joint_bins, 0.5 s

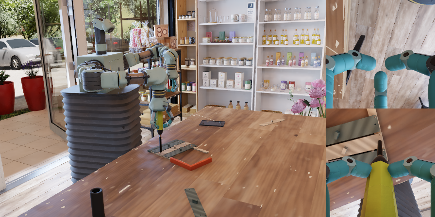R joints 96 62 -97 99 -120 107 -11, 477 -373 142, -2 2 -100, -97 -25 2, 25, tips 0 -21 132, 18 9 132, -17 11 132. L joints 110 64 -107 130 -115 103 -120, 369 295 173, 0 0 -100, -88 -47 0, 15, tips 0 15 132, 13 -8 133, -14 -8 133. Torso joints 307. Base. Camera 879 -1700 592, -27 93 -25, 96 27 -3

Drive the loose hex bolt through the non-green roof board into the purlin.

128 128 128 129 128 128 129 18 128 128 128 128 128 128 128 128 128 128 128 128 128 128 128 128 27 128 128 128 128 128 128 128 128 128 128 128 128 128
